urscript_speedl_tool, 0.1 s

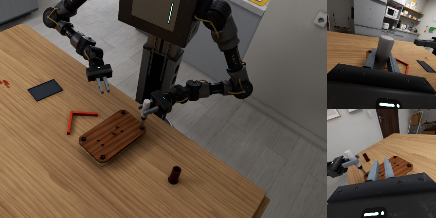R -87 1018 1005, 38 18 -91, -92 7 -37, 16. L 90 1049 940, -82 4 -57, -57 0 82, 30. Base. Camera 1250, 13 73 67, 99 -17 0

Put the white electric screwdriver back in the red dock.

speedl(in_tool([0.000, 0.000, 0.000, 0.00, 0.00, 0.00]), a=5) # right
rq_move(218) # right
speedl(in_tool([0.065, 0.000, -0.003, 0.00, 0.00, 0.00]), a=5) # left
rq_move(255) # left
set_base([0.000, 0.000, 0.00])
